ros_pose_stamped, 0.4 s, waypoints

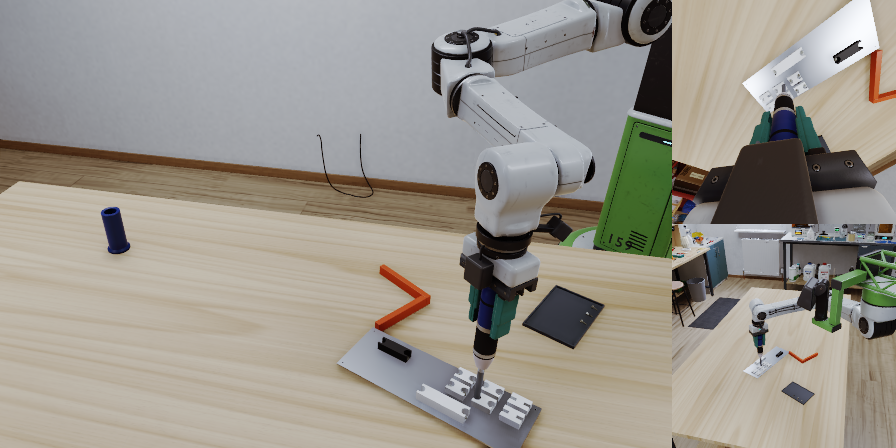R 907 152 174, 1 1 -100, -19 -98 -1, 33. Base. Camera 1478 479 721, -56 -64 -53, -75 66 0
pose: {position: {x: 0.9066, y: 0.1523, z: 0.1739}, orientation: {x: -0.995, y: 0.096, z: -0.002, w: 0.007}}
gripper: {position: 0.0329}
base: {forward: 0.0000, left: 0.0000, turn_left: 0.000}

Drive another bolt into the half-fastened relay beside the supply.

pose: {position: {x: 0.9168, y: 0.0999, z: 0.1674}, orientation: {x: -0.981, y: 0.098, z: 0.046, w: 0.159}}
gripper: {position: 0.0148}
